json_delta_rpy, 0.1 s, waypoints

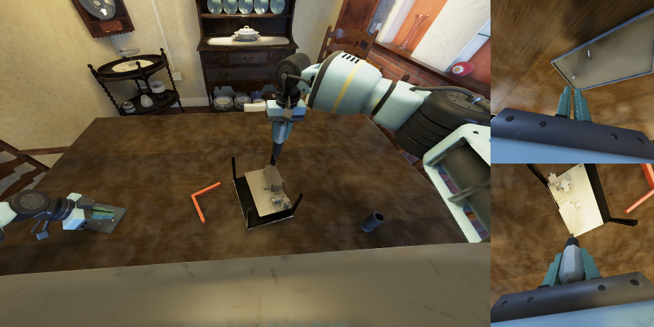R 577 -154 257, -3 1 -100, 0 100 1, 33. L 421 485 46, 24 -37 -90, 83 56 0, 7. Base. Camera 142 -5 633, 64 -4 -77, -6 -100 0

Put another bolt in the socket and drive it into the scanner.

{"right": {"position": {"x": -1.0, "y": 0.0, "z": -5.0}, "rotation": {"roll": 0.8, "pitch": -0.1, "yaw": 0.0}, "grip": 0.20}, "left": {"position": {"x": -0.2, "y": 0.1, "z": 0.0}, "rotation": {"roll": -0.1, "pitch": 0.2, "yaw": 0.6}, "grip": 0.08}, "base": {"forward": -0.1, "left": -0.1, "turn_left": 0.0}}
